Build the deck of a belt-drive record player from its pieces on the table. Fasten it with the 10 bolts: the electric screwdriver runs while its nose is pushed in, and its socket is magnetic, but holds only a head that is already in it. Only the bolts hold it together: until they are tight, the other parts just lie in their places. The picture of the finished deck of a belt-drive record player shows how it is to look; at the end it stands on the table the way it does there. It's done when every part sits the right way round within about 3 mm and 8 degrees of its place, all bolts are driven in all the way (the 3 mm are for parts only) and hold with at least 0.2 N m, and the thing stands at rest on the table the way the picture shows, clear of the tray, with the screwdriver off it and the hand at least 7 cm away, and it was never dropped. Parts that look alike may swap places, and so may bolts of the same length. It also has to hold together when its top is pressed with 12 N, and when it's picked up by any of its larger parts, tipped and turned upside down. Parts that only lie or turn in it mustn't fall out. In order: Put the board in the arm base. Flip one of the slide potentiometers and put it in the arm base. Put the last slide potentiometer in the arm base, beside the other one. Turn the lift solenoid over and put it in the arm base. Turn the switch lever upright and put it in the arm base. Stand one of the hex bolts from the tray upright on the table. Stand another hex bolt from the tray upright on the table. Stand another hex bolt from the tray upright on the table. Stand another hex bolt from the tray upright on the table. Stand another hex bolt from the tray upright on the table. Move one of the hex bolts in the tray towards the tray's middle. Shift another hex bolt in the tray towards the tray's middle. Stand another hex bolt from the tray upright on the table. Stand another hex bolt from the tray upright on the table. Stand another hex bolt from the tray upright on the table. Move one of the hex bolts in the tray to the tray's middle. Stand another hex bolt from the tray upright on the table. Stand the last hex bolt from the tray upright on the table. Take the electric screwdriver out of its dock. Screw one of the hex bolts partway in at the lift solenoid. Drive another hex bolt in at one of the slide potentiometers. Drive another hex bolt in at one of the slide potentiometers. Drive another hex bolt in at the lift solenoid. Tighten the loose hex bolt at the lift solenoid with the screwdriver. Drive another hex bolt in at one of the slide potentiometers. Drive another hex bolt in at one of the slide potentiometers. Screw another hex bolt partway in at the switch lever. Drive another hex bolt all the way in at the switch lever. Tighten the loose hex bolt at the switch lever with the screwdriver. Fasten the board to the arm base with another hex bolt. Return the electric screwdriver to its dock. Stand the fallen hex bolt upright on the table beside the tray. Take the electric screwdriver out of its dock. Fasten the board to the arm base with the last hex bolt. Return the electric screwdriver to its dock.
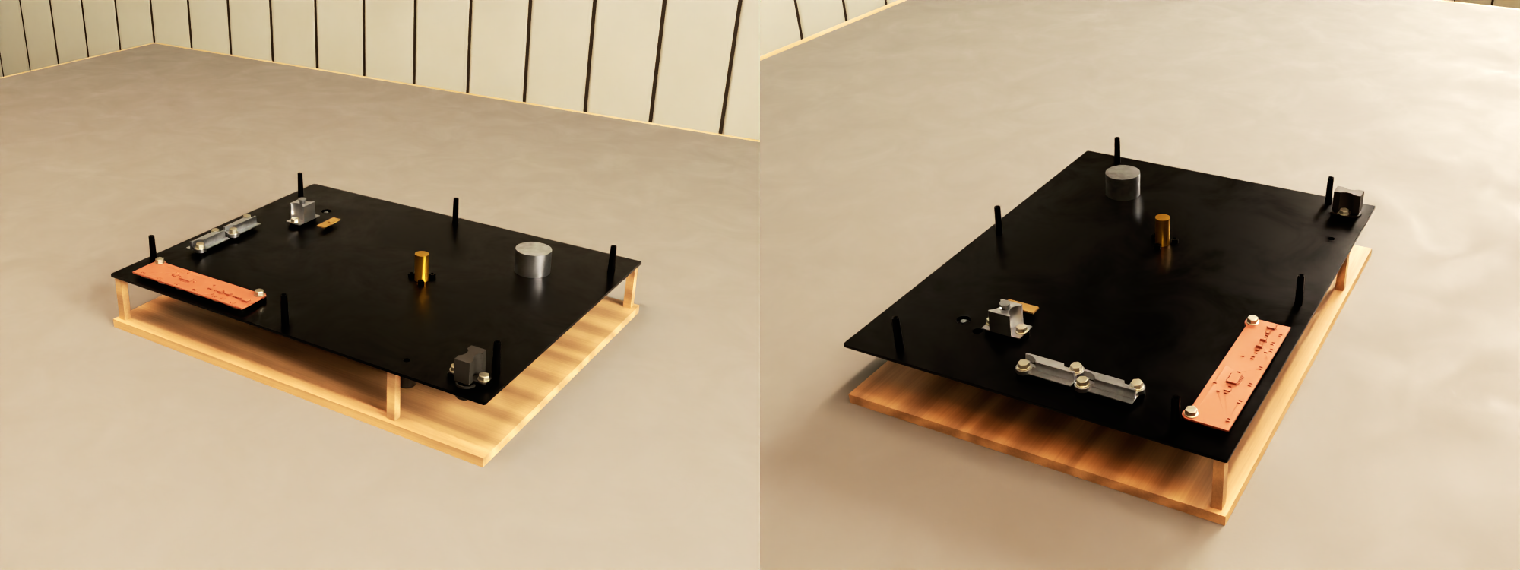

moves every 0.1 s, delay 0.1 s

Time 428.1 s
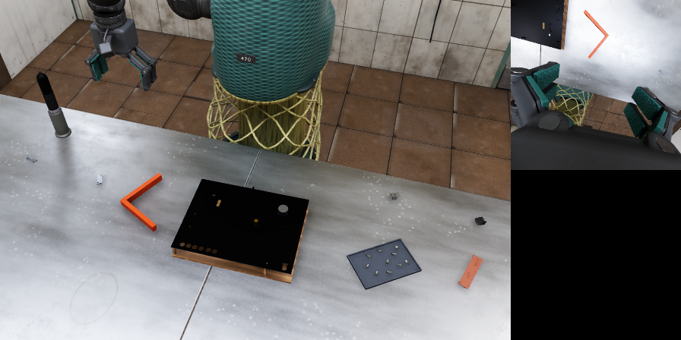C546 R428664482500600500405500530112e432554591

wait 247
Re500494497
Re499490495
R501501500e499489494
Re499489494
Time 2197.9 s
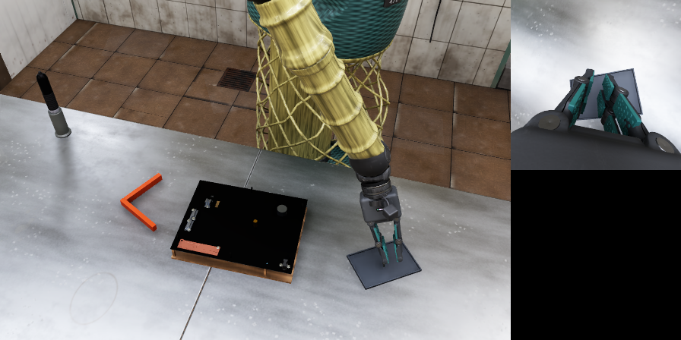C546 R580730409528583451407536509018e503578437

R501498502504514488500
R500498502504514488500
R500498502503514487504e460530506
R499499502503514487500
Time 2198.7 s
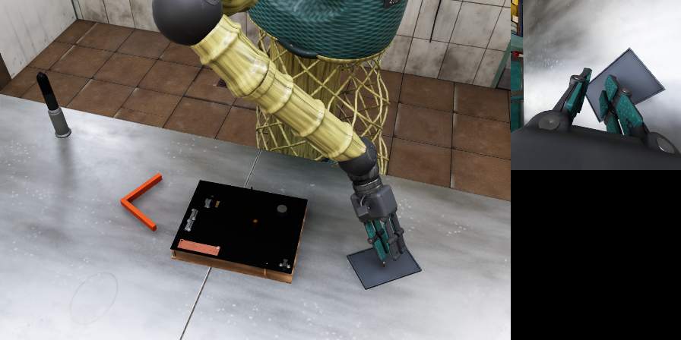C546 R579729410537577447438562548026e473599441

R500499502503513487503
R500499501504513487500
R500499501504513487500
R500500502504513487500
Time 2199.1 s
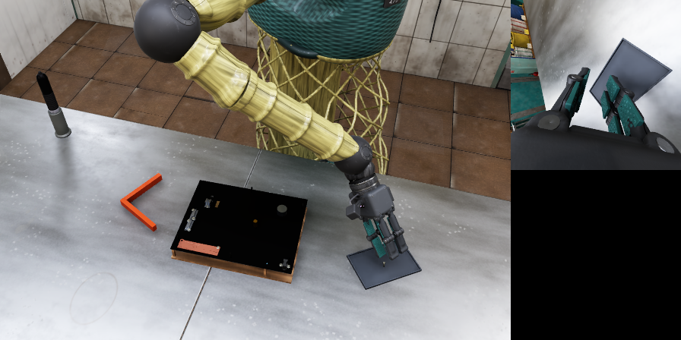C546 R579729410540573444462569562032e464610444

R500500502503513487504
R500500501503513487500
R500500502504513486500
R500500502504513486500
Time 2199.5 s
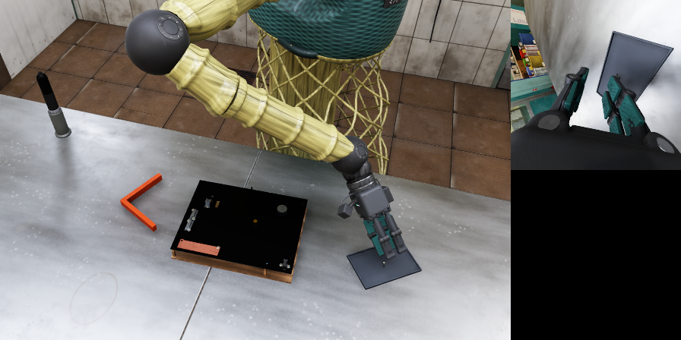C546 R579729411541568439489570571036e458618447

R500500502503513486504
R500500501503513487500
R499500501503513487500
R500500502503513486500
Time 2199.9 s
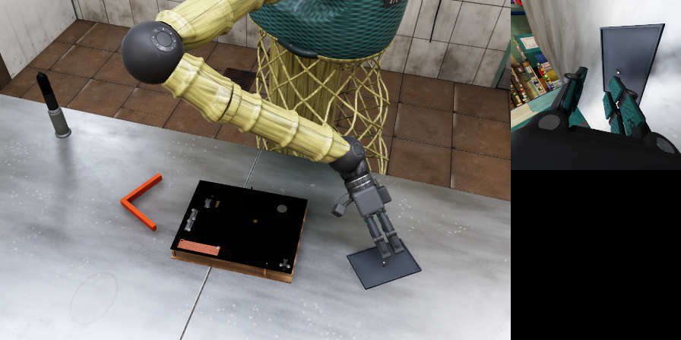C546 R579729412542563435517565574040e455625449

R500500503503513486500
R499501502503512486500
R499501502503512486505
R499501502502512486500
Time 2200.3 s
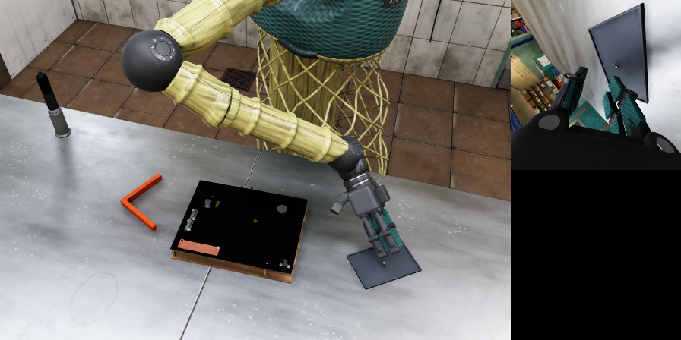C546 R578730412542558430544555571040e454630449

R500501502502512486500
R500501502502512485500
R500501501502512485500
R499502501502512486500
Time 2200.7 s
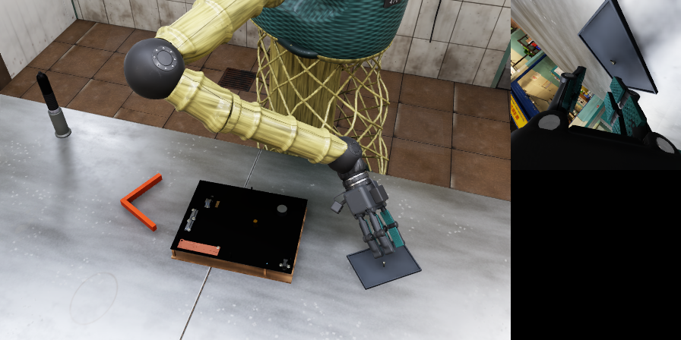C546 R578730413540551424566541563045e455634449

R500502502502512486497
R500502503502512485500
R500502502501511485500
R499503501501511486500
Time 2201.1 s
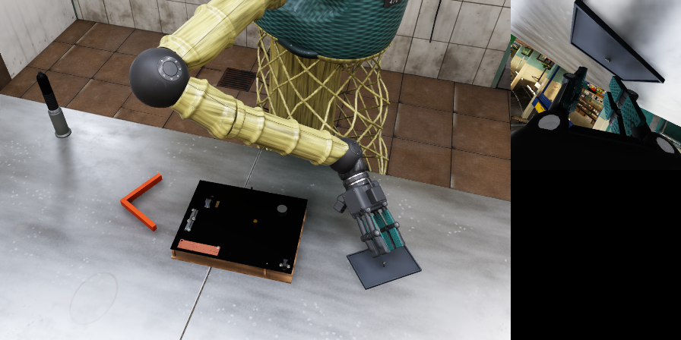C546 R578731413536546419584522550042e457639448

R500503501501510487500
R501503501500508490500
R501503501500505493500
R500504501500504495500
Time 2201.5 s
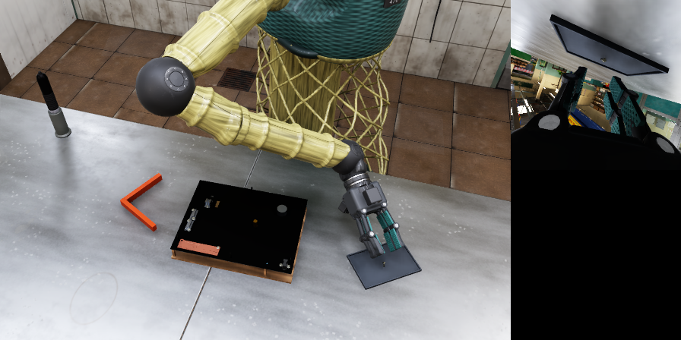C546 R577732414533540414593505538042e459643447

R500503501500503496500
hold
hold
hold
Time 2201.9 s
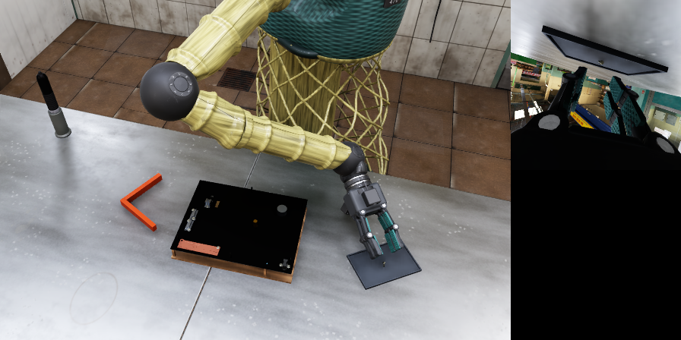C546 R577734414531538413594500534042e461645447

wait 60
R501501500499500500472
R501503499497502500500
R501504498496504499500
R501503498495505498500
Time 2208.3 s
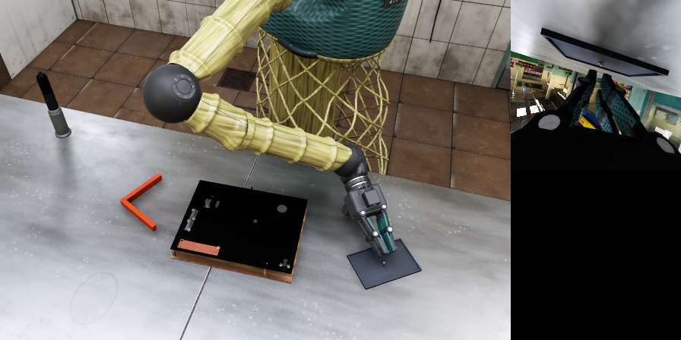C546 R578735414530536412595501532014e462646446

R501503498495505498500
R501504499496505499500
R502503498497504499500
R502504499498502500500
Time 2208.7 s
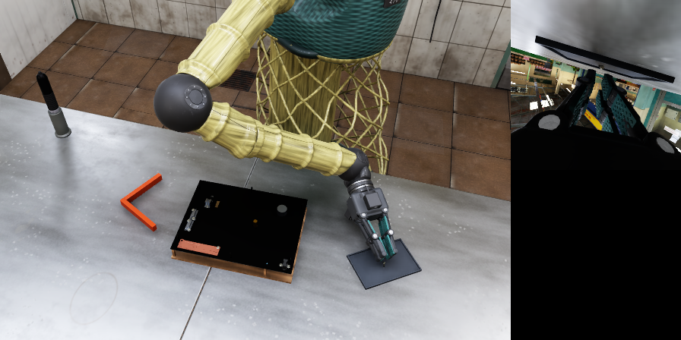C546 R578736413524530408597500525014e467650444

R501504500499501500500
R500503500
R500502500
R500502500
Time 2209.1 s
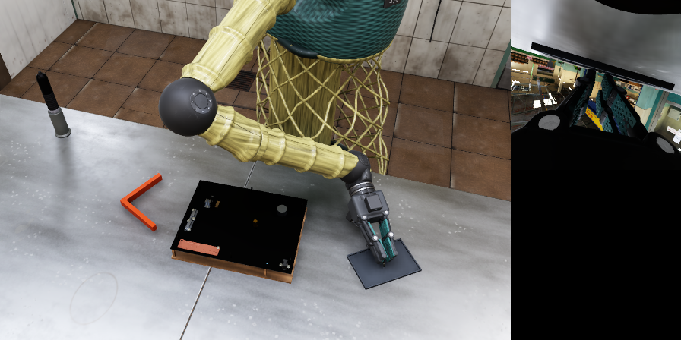C546 R578738412523529407597500524014e469652443

R500502500
R500502500
R500502501
R501502500
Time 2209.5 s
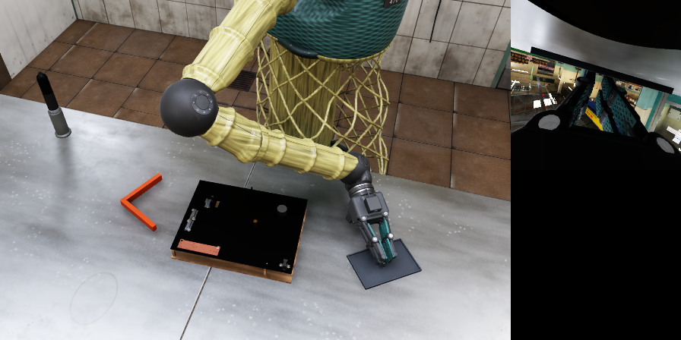C546 R578739412523529407597500524014e470653443

R500500500
hold
hold
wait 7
R501499500
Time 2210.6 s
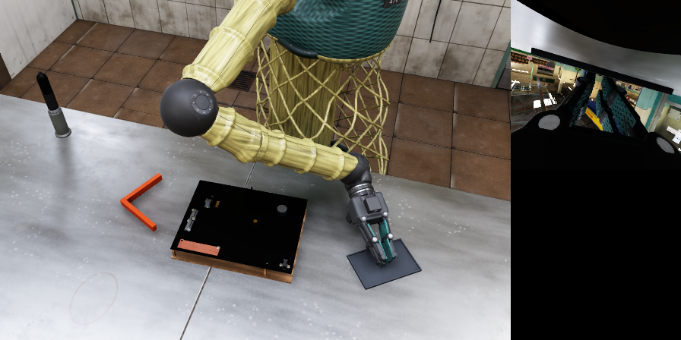C546 R578739412523528407597500524014e470653443

R502499500500500500494
hold
hold
R500499501
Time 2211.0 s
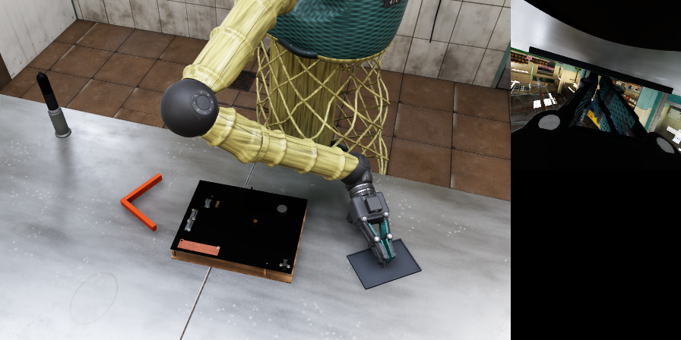C546 R578739412523529407597500524006e470653443

hold
hold
hold
hold
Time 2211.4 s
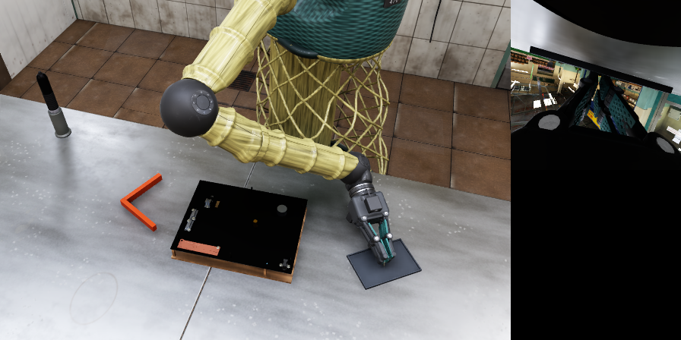C546 R578739412523529407597500524006e470653443

hold
hold
hold
hold
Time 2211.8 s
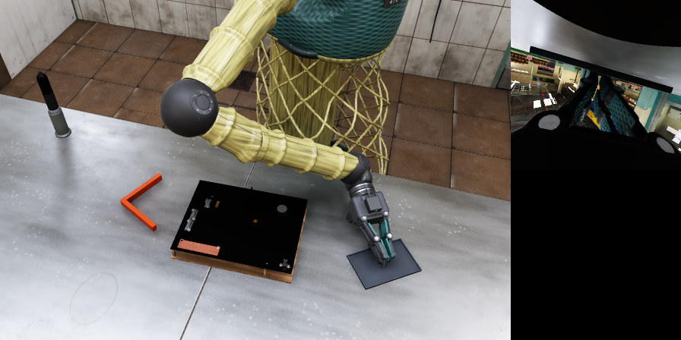C546 R578739412523529407597500524006e470653443

hold
hold
hold
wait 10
R501498500
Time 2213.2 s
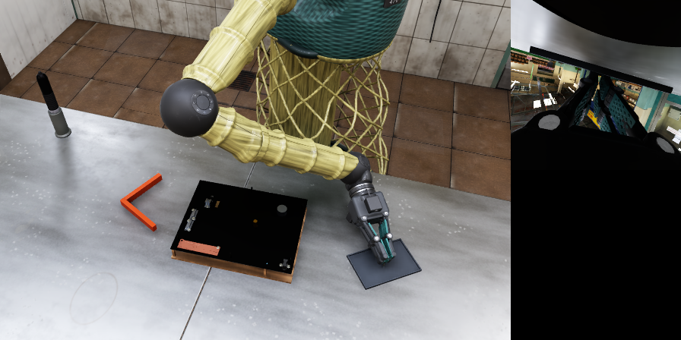C546 R578739412523529407597500524006e470653443

R501495500
R500491500
R500488501
R499485501503500501500
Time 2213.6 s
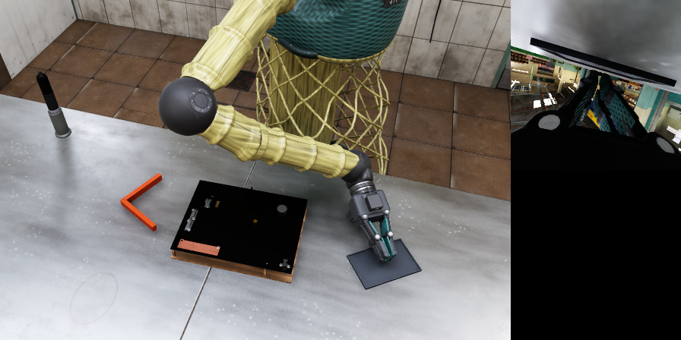C546 R578736412523529407597500524006e469652443

R497483500506500502500
R493483499510500503500
R489485499514500504500
R488488499517500504500
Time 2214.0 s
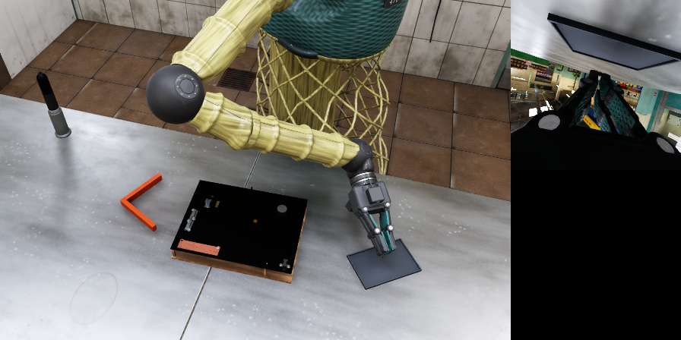C546 R576730412522540411597501524006e464646445

R488491499518500504500
R488494499518499504500
R488495499518499504500
R488496499518500504500
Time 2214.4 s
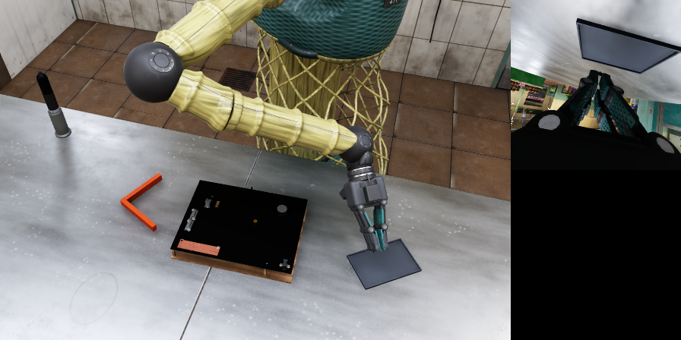C546 R571726412519562424597500524006e454637450

R488498498518500504500
R488500498518500504500
R488501499518499504500
R487502499518499504500
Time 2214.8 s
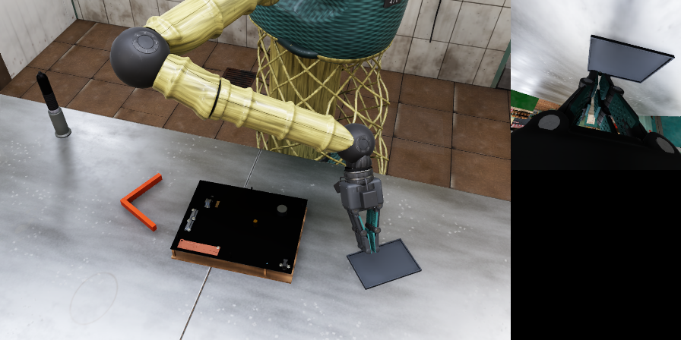C546 R565726411515581443597499525006e448631454

R487503499518500504500
R487504499518500505500
R487506500518500505500
R488508500518500505500
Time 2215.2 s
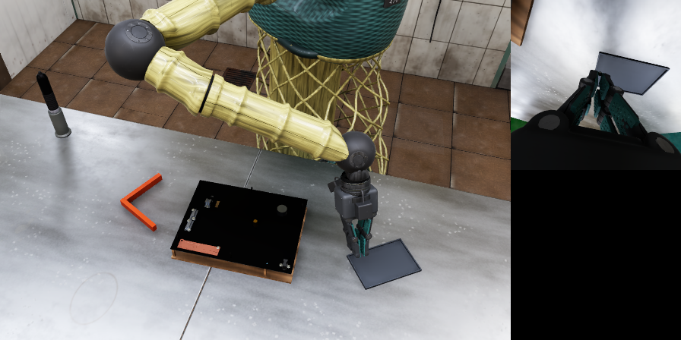C546 R560728411511594467597498525006e446627456

R488509499518500505500
R488511499517500504500e507502494
R488512499516500504500
R490513500513500503500
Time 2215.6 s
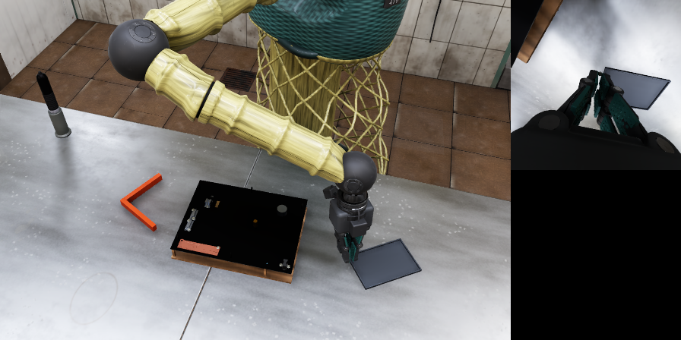C546 R554732411505600492597497524006e448627454

R493512500510500502500
R496513501507500502500
R498511501504500502500
R499507500
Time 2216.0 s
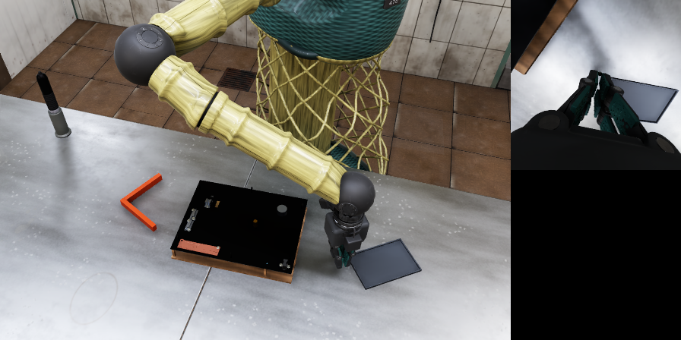C546 R552737411502600505597496524006e451628452

hold
hold
R501499501
hold
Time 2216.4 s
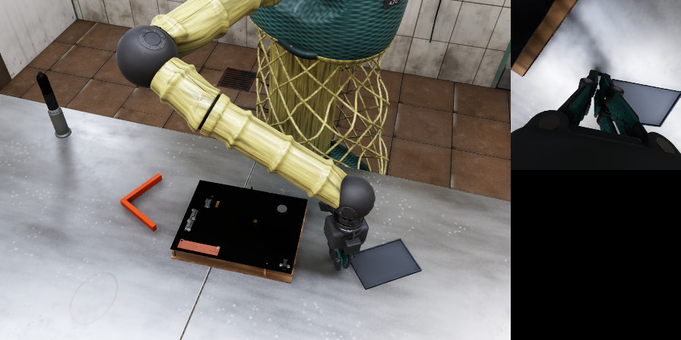C546 R551739411502600506597497524006e452628451

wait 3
R500500501
R500503501
R500505501
R500505500
